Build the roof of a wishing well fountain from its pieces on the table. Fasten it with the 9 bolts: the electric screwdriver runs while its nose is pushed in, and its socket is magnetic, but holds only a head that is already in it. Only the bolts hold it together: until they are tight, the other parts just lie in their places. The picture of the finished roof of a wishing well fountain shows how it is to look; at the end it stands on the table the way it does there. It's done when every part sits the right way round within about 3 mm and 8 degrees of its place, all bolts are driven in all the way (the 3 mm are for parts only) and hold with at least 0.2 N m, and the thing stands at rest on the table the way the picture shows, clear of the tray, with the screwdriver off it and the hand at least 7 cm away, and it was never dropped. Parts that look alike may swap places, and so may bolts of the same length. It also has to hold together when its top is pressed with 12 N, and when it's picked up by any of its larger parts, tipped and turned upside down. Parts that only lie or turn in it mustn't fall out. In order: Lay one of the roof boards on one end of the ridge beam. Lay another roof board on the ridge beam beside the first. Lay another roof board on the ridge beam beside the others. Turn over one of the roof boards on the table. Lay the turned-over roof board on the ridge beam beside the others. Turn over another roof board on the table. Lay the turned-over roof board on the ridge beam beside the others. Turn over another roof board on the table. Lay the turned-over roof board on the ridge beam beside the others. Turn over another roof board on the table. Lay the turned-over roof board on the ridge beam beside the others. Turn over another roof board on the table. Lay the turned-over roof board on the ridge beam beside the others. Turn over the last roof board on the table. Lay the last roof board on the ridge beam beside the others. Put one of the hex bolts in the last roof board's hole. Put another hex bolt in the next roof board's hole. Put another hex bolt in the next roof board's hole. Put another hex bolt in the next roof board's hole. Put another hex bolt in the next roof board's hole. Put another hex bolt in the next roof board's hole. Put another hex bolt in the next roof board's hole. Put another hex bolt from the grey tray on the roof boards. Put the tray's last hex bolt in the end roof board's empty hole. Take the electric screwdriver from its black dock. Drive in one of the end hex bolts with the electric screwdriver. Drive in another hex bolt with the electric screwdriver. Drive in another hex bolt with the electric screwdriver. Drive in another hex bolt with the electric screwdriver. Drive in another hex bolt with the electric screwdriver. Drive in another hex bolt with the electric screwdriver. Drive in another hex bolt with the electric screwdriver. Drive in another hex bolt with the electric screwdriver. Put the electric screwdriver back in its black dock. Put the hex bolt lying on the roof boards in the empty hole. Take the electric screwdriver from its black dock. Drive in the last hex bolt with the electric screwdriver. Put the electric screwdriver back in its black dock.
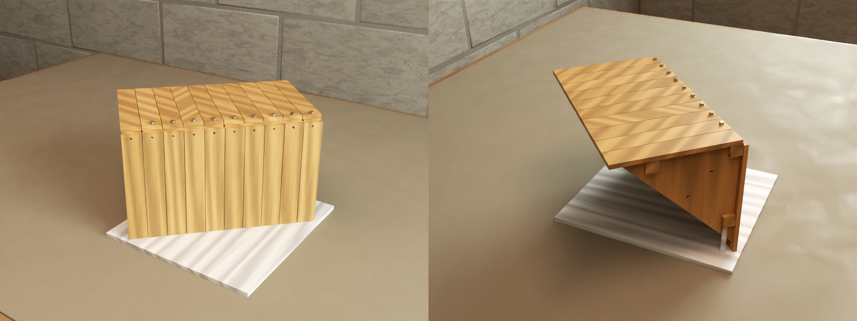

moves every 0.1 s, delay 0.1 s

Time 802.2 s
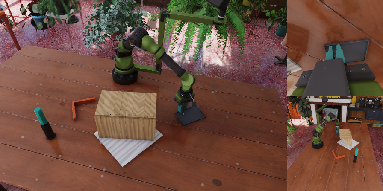C544 R561715444500600501589500546011e500616468

R501489498503500502500
R502488498504500502500
R502499499503500501500
R501508500502500501500
R500506499
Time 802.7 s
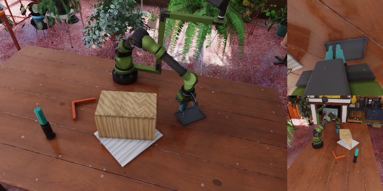C544 R561713444497600505589500546011e501618466

R500502499
hold
hold
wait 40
R500500500501503500500
R501500500505509499500
